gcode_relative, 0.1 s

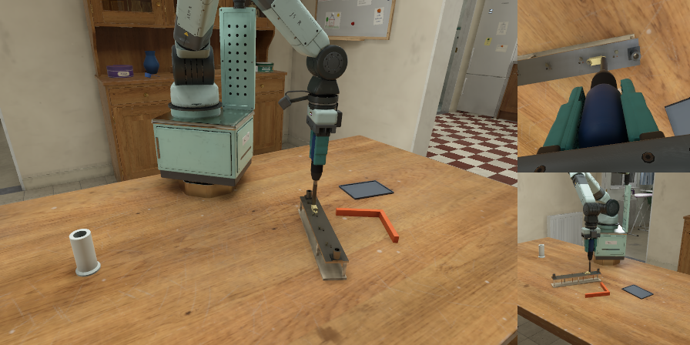R 151 357 193, 0 0 -100, -95 -30 0, 36. Camera 911 387 472, -89 -21 -40, -24 97 2

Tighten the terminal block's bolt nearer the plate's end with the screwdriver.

G91 G1 X-0.2 Y0.1 Z-1.1 A0.0 B0.0 C0.0 S0.9
